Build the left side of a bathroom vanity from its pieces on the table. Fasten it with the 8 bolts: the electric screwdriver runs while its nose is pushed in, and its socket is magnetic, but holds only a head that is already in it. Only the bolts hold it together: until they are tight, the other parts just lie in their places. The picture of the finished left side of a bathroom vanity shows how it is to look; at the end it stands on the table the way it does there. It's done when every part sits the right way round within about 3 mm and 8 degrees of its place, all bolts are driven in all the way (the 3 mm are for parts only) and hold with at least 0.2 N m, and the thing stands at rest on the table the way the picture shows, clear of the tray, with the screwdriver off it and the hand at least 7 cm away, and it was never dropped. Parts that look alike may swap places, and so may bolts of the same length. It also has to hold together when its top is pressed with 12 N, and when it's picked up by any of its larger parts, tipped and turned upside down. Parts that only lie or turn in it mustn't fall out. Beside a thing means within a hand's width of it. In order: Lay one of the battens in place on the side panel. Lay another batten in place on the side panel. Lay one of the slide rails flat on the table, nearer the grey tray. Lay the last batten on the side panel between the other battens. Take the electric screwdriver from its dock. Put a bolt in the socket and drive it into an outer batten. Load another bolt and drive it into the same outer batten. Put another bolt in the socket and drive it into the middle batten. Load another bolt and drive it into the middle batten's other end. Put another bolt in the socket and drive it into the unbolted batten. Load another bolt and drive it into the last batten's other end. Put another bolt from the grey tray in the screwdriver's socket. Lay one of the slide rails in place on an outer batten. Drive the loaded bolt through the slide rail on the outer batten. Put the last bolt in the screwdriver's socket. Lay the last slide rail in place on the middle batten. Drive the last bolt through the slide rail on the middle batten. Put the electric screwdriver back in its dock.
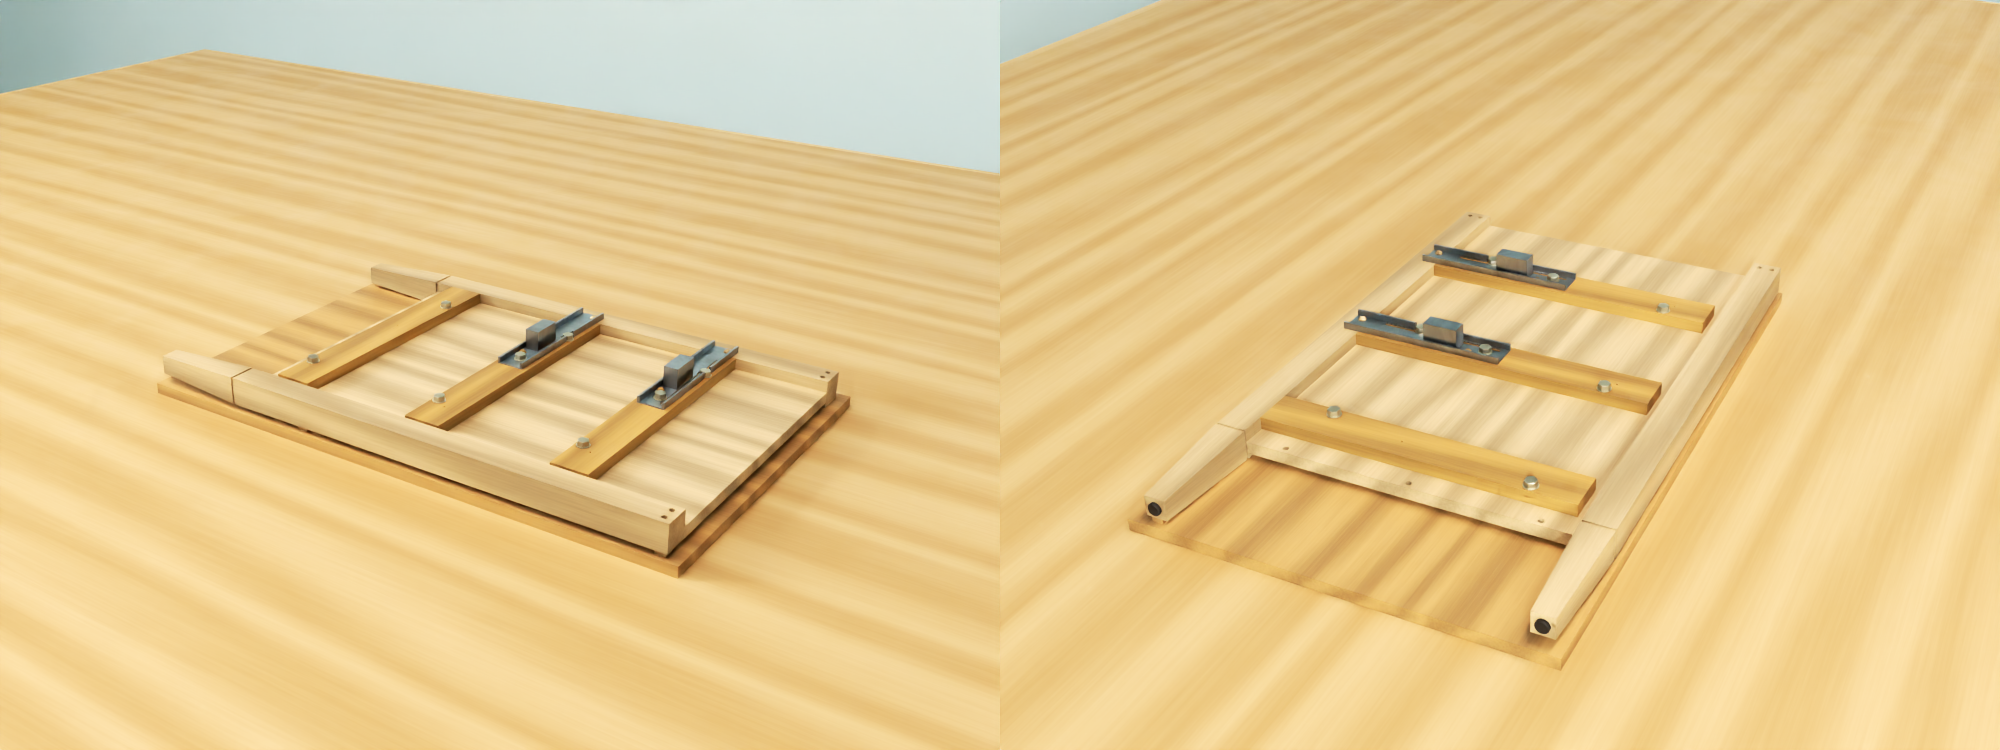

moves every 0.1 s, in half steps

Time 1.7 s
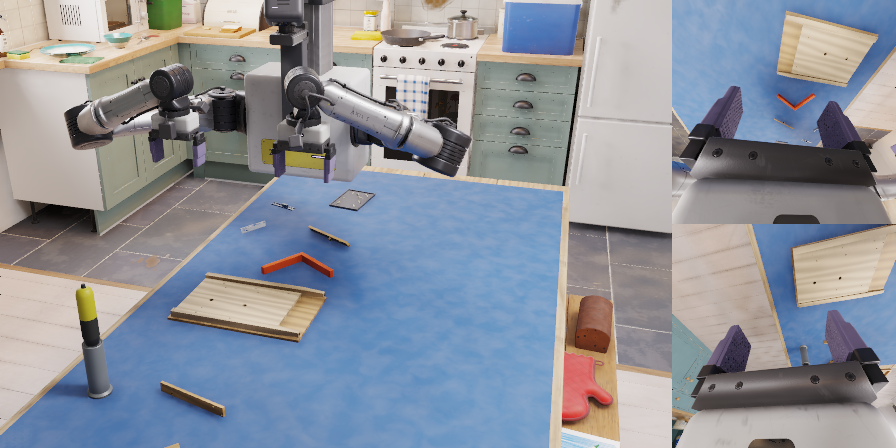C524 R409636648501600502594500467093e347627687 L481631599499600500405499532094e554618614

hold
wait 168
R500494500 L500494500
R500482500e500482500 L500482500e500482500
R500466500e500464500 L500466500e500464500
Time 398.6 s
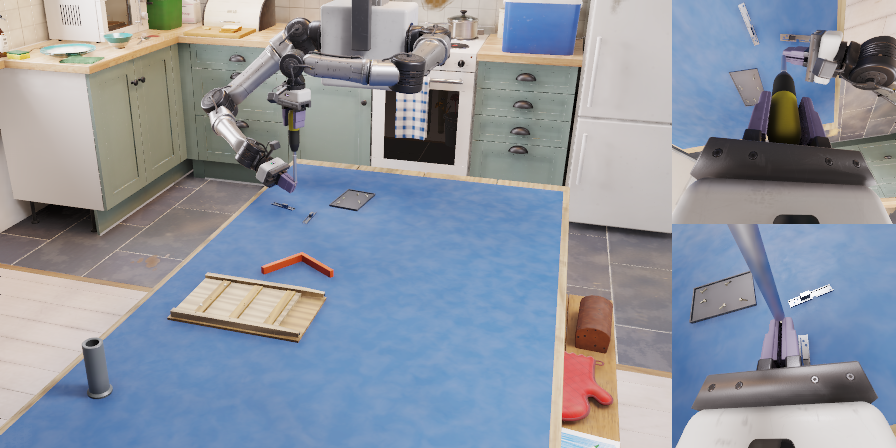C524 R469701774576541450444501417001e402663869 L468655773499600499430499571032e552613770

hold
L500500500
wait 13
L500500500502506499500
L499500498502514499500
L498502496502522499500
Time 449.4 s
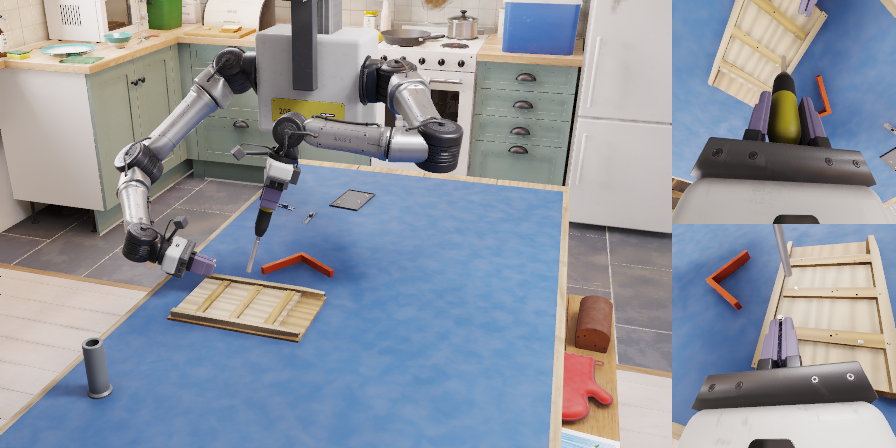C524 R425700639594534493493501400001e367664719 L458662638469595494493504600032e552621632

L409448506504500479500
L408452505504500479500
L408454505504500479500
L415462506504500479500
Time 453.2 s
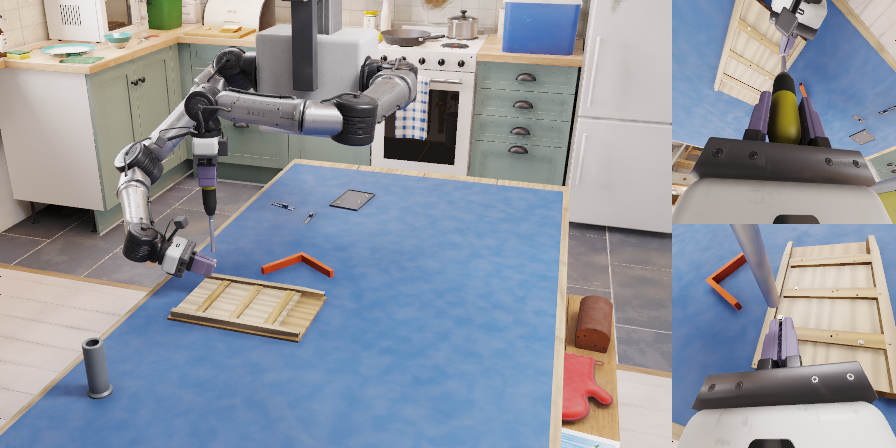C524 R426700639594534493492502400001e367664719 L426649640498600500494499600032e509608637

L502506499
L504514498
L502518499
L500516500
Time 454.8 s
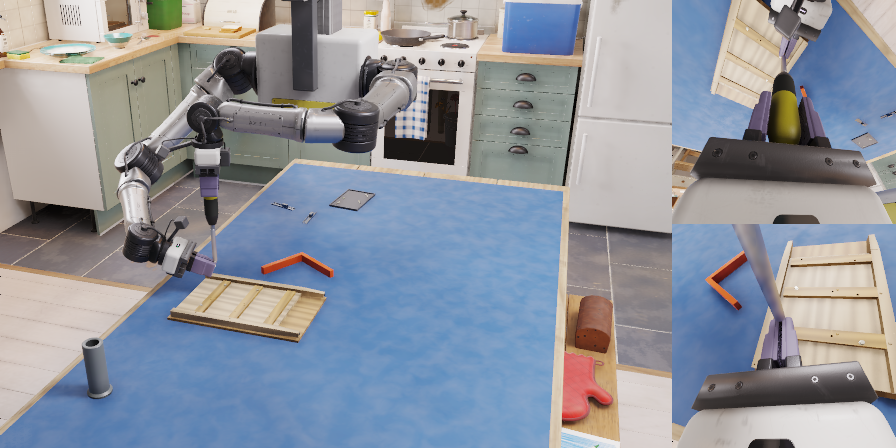C524 R426700639594534493492502400001e367664719 L426655640498600500494499600032e509612637

L496500500
L498500496
L499500494
hold
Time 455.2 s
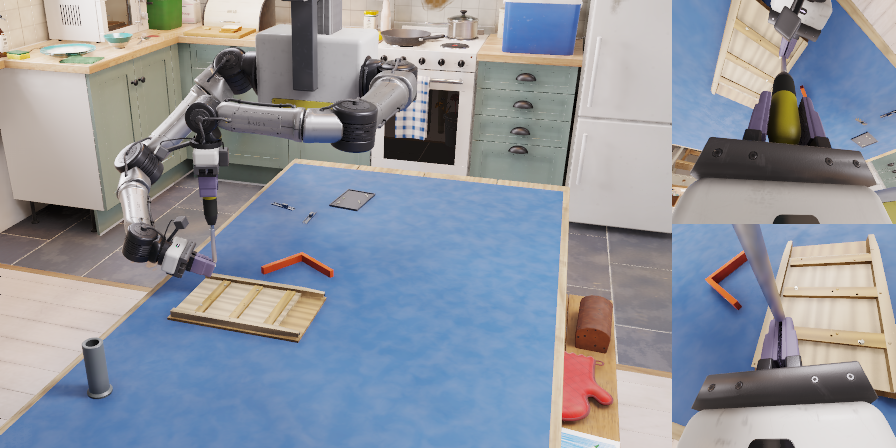C524 R425700639594534493492502400001e367664719 L426655640498600501494499600032e509612637

R500498500
hold
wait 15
L500500500498492501500
L501500502498484501500
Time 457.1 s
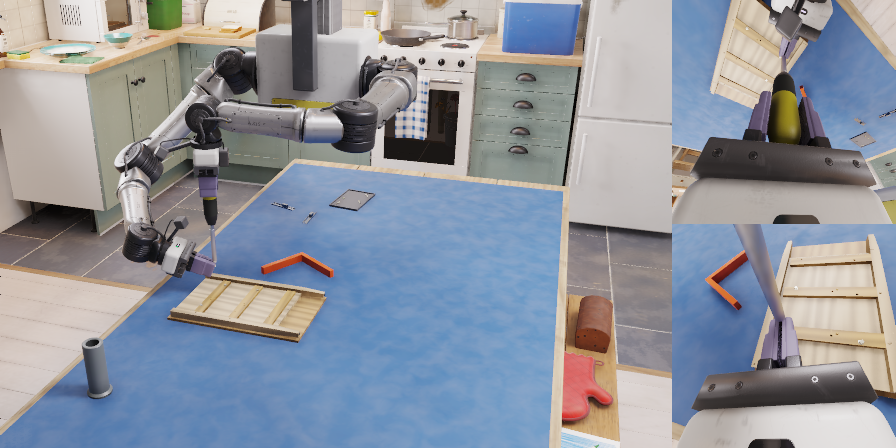C524 R425700639594534493492502400001e367664719 L426655640498600501491499600032e509612637

L501500502498478501500
L500500500498472501500
L500500500500470500500
L500498500500468500500e500494500
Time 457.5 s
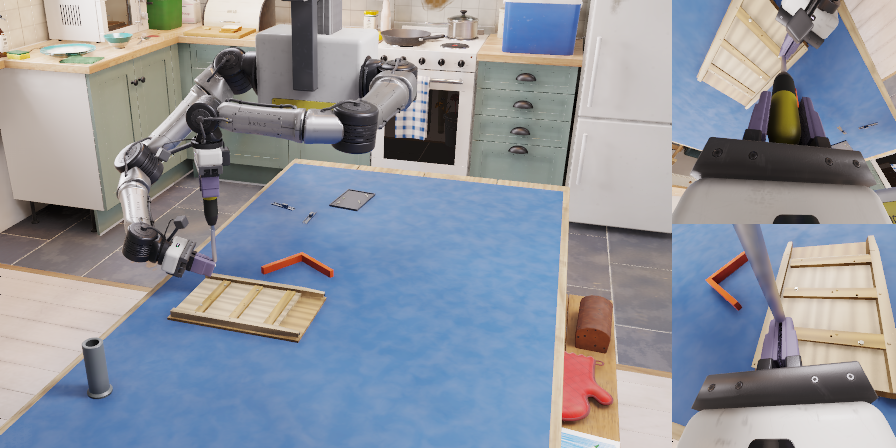C524 R426700639594534493492502400001e367664719 L426655640498600500472499596032e509613637

L500498500500468500500
L499500498500468500500
L500500500500470500500
L500498500500470500500
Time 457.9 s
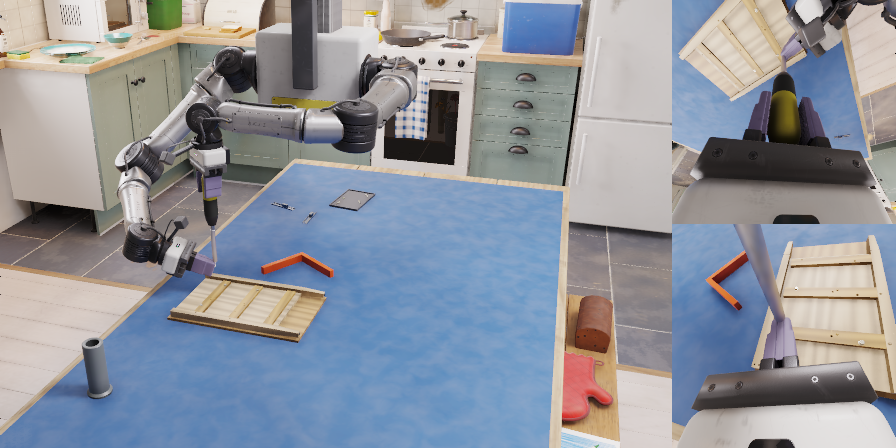C524 R426700639594534494493502400000e367663719 L425656639498600500452499588032e509612637

L499498498500484500500
L499498498500504500500
L500498500500512500500
hold
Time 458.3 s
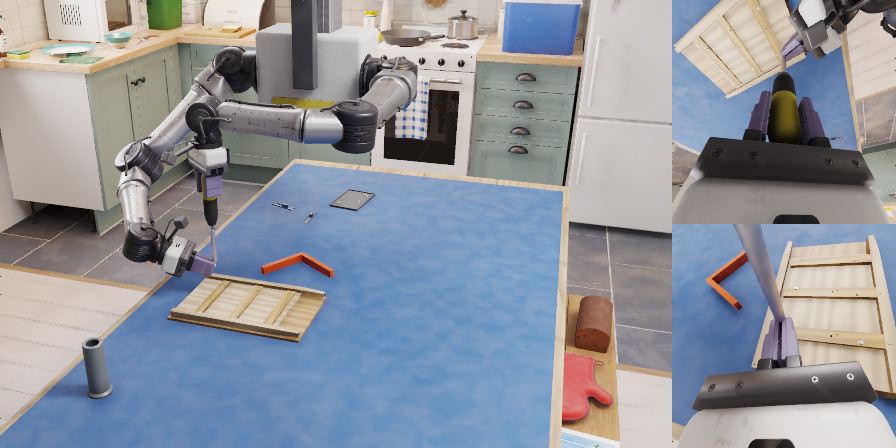C524 R426700639594534493492502400001e367663719 L425655639498600500447499585032e509612637

hold
hold
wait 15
L500496500500502500500
L500496500500510500500
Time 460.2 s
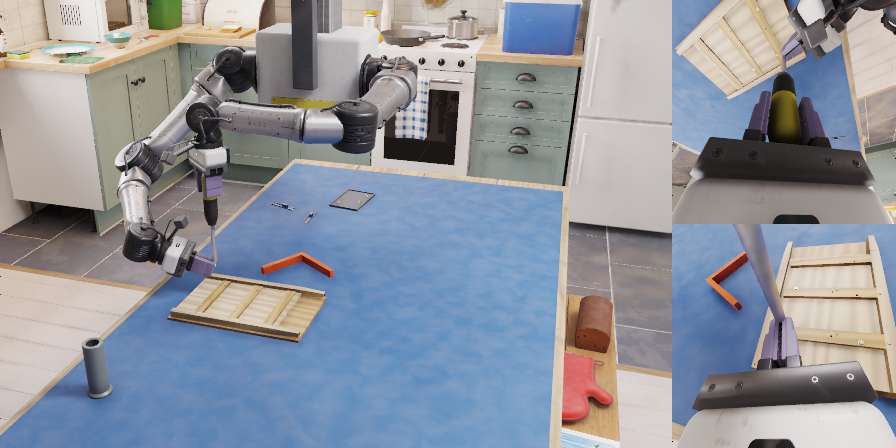C524 R426700639594534493492501400001e367663719 L425655639498600500449499586032e509612637

L500496500500520500500
L500496500500524500500
L500496500500524500500
R500500500500498500500 L500496500500522500500
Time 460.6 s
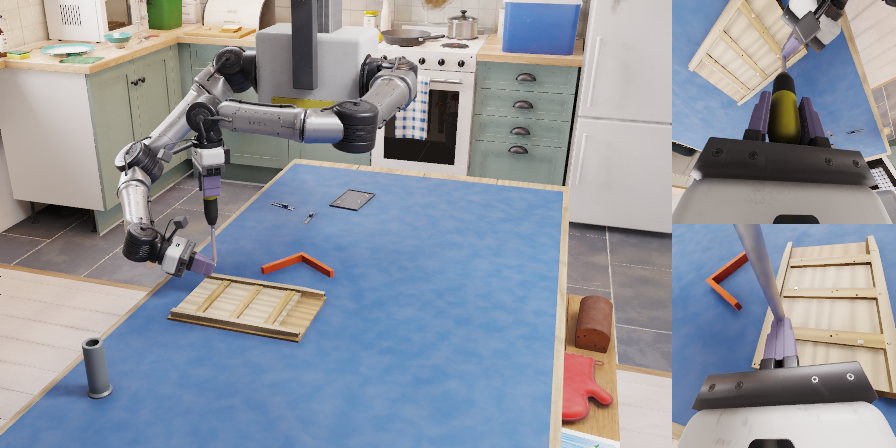C524 R425700639594534493492502400000e367663719 L426655640498600500465499594032e509612637

L500498500500518500500
L500498500500510500500
hold
hold
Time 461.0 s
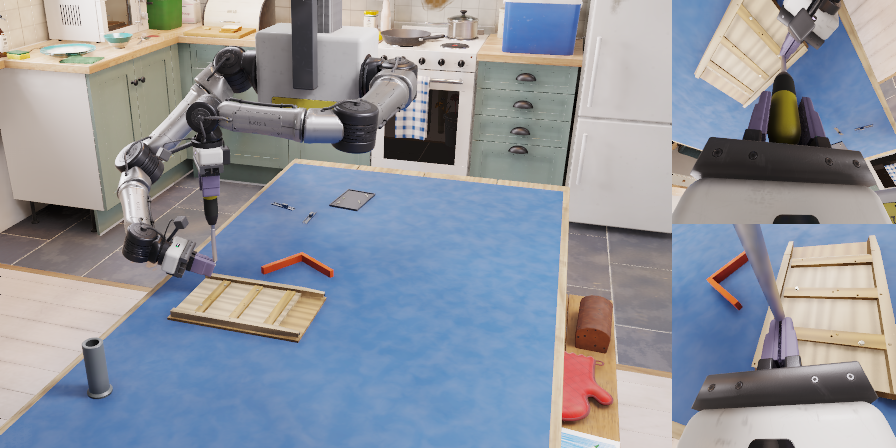C524 R426700639594534494493502400001e367663719 L426655640498600500471499596032e509612637

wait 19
R500500500500500500515
R500500500500500500508
hold
hold
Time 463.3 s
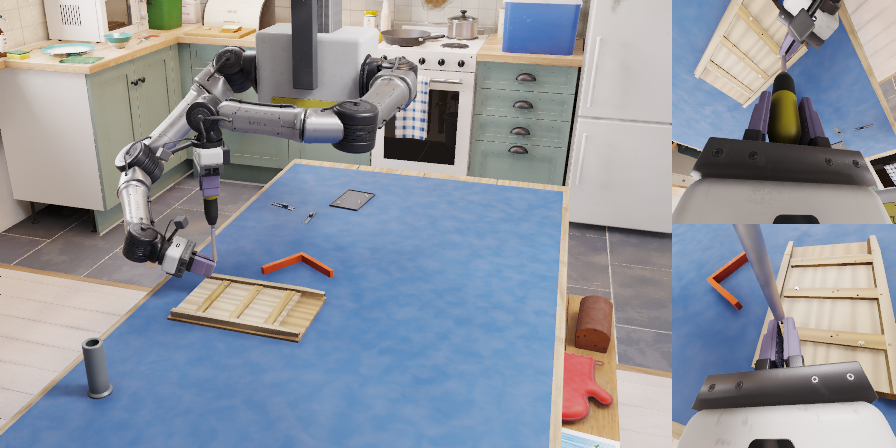C524 R426700639594534494493502400004e367663719 L426655640498600500471499596032e509612637

hold
hold
R496502500 L499494498
R485506500499500503500 L501486497
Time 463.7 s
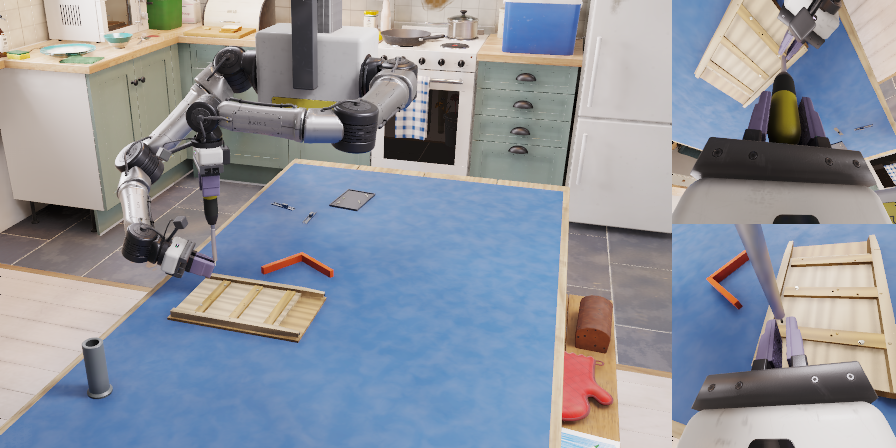C524 R425700639594534494493502400009e367663719 L426655640498600500471499596032e509612637

R474508505494498511500 L505480487
R470506511487496525500 L517490462
R468502516479494537503 L529506440e528496490
R467500519475490543503e457458521 L536516426
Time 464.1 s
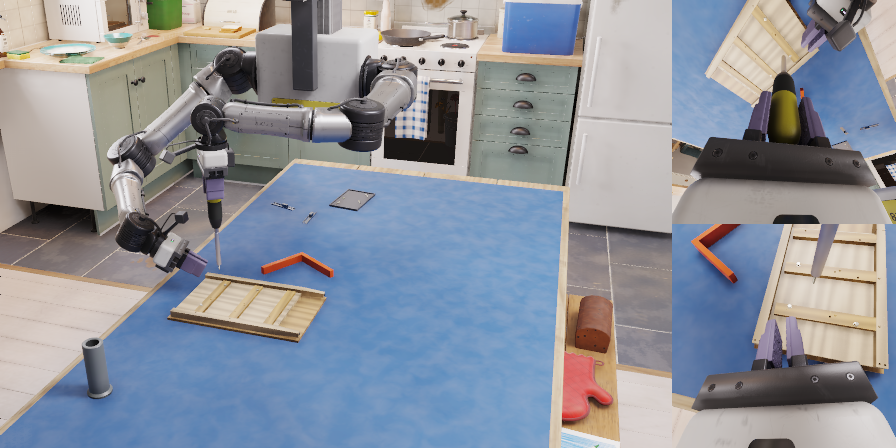C524 R418702642585553492498489401009e362660721 L430654630498600500471499596032e513611635

R466500521475488548503 L538518421
R463498520476486550503 L537518419
R463500520477484549496 L537522423
R463498520479482548500 L531520436
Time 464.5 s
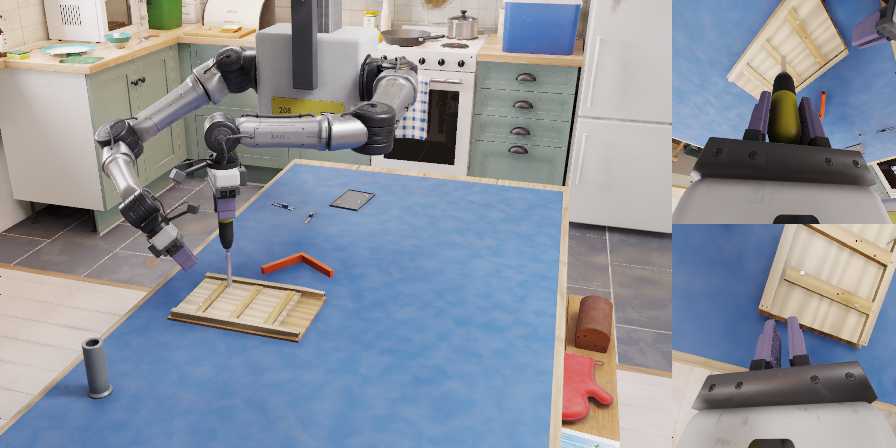C524 R411702647561578488516473405012e354650725 L438659613498600501471499596032e519613634

R460498519482480549500 L523522453
R461498521485480550504 L511522476
R463496520486478549514 L503516492
R461496521489478550500 L500508500
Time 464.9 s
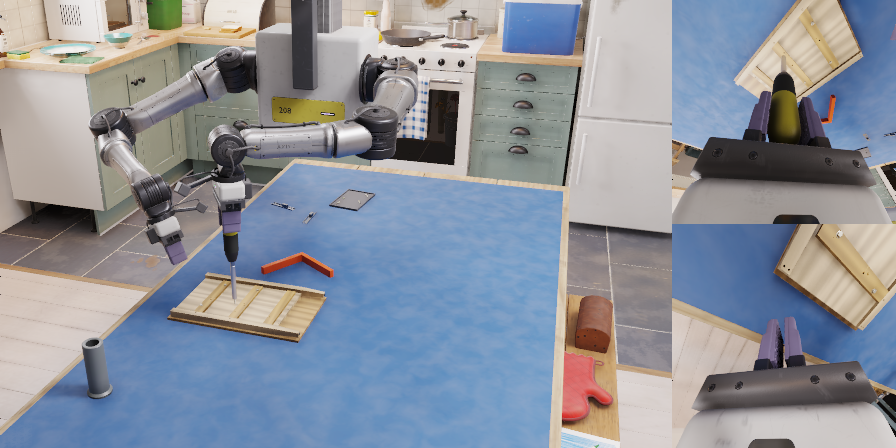C524 R403701652530594486541474413006e349642727 L441663609498600500471499596032e520615634

R461494521489478550500
R461494521491476550500
R460494519495478548500
R468494516498482542491
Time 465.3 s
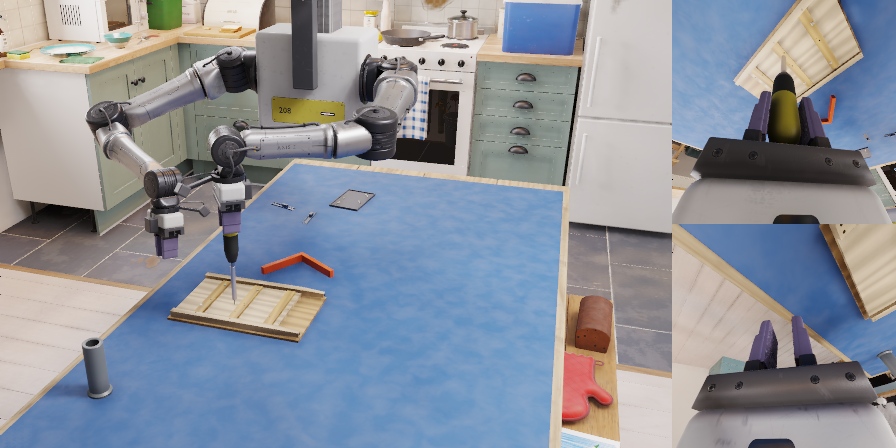C524 R394700656497598482562488423021e347638727 L441664609498600500471499596032e520615634

R474494511500484535500
R482496508500488526500
R489496505500494515500
R497498503501498506500
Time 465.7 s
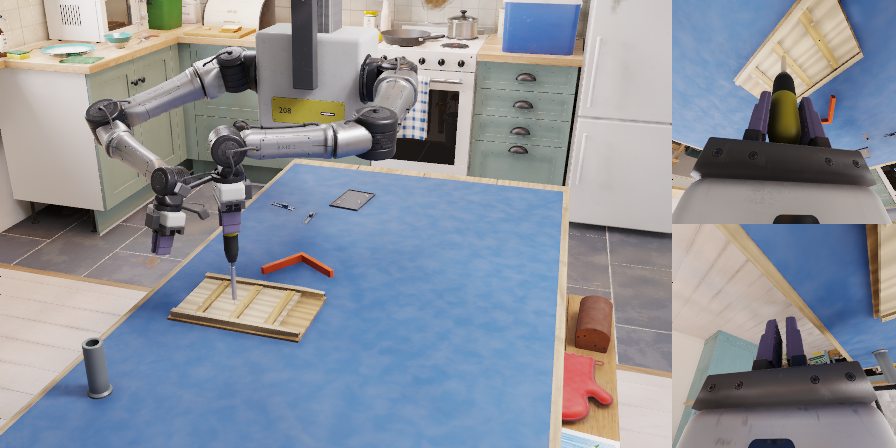C524 R391699658482597481569499428007e347636726 L441664609498600500471499596032e520615634

hold
hold
hold
hold
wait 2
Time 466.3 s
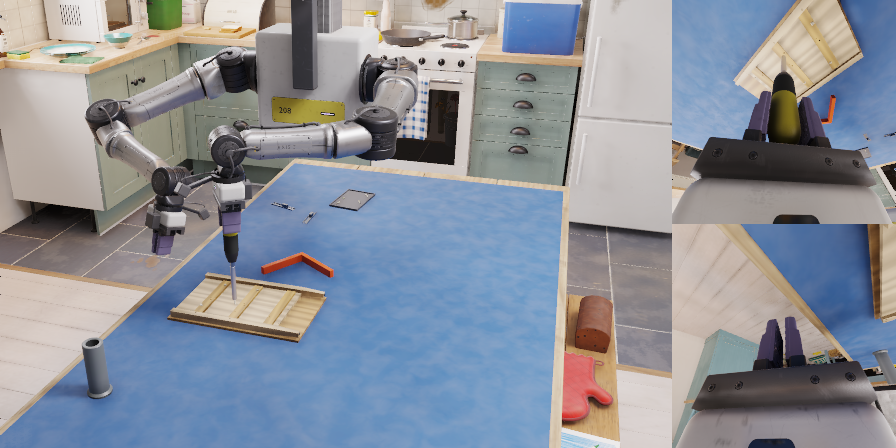C524 R391699658482597482569499428007e347636726 L441664609498600500471499596032e520615634

hold
hold
hold
hold
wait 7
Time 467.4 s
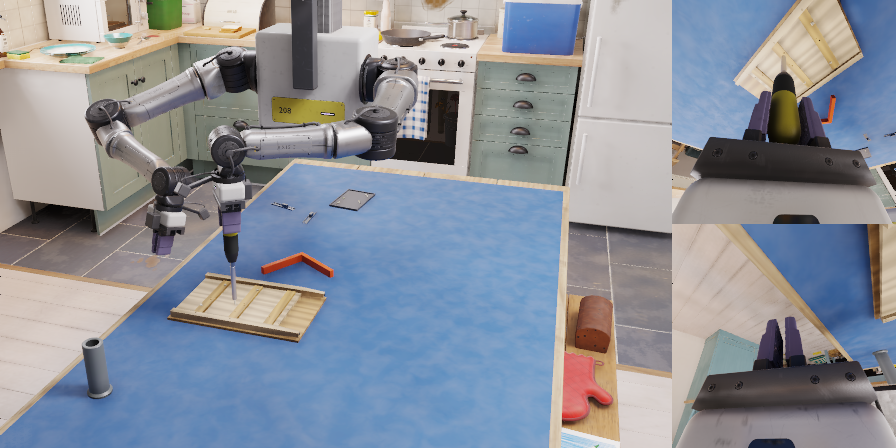C524 R391699658482597482569499428007e347636726 L441664609498600500471499596032e520615634

hold
hold
hold
hold
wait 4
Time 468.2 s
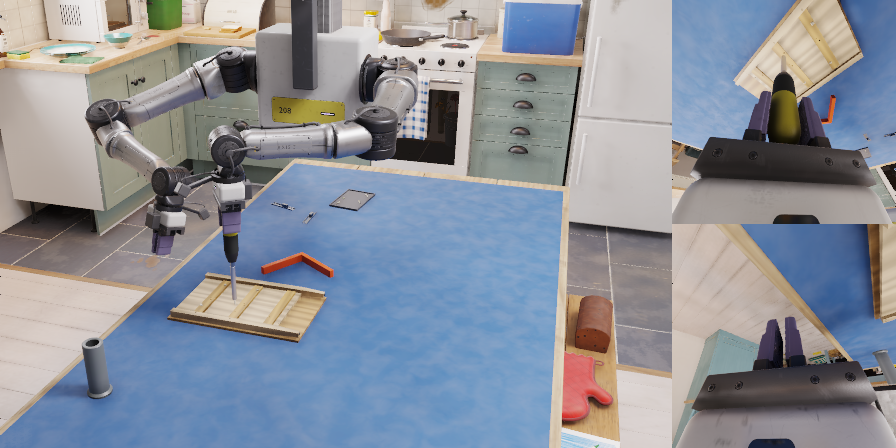C524 R391699658482597482569499428007e347636726 L441664609498600500471499596032e520615634

hold
hold
L497500499
L497508499
R497500499 L498516501
